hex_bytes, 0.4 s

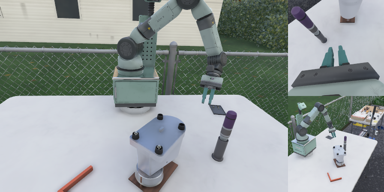R 312 362 679, -28 75 -60, -90 0 43, 19. Camera 551, 2 45 89, 100 -4 0

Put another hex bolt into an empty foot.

3D37025E588E86E76CCCF
